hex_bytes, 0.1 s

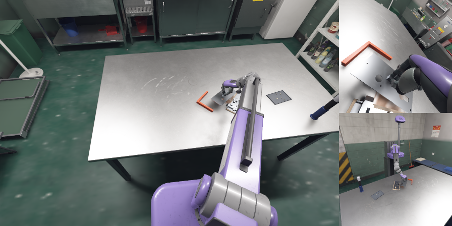R 382 824 740, 0 100 0, -68 -1 73, 0, tips 15 41 121, 24 55 121, 6 55 123, -8 29 64, -17 31 57. Base. Head -6 55. Camera 894, 0 82 57, 100 0 0

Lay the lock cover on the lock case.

78573F80E7FD7EB796FFF800800800800800800800800800800800800800800800800800800800800
